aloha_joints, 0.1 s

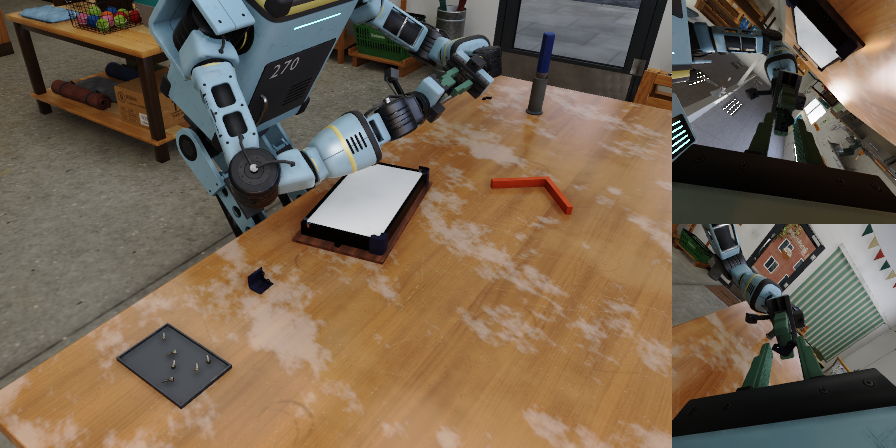R joints 75 25 -59 107 -68 30 -116, 452 100 185, 0 100 1, 50 0 86, 34. L joints 58 52 -34 111 140 -53 -46, 452 128 185, 0 -100 0, 87 0 -50, 29. Torso joints 355. Base. Camera 1006 -1058 645, -50 67 -55, 80 59 0
[1.012, 0.902, -0.594, 1.938, 2.440, -0.924, -0.806, 0.26, 1.314, 0.434, -1.035, 1.862, -1.188, 0.517, -2.020, 0.31, 0.355, 0.000, 0.000, 0.000]

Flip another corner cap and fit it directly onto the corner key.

[0.981, 0.930, -0.552, 1.920, 2.474, -0.969, -0.833, 0.26, 1.309, 0.449, -1.027, 1.872, -1.181, 0.525, -2.025, 0.28, 0.355, 0.000, 0.000, 0.000]
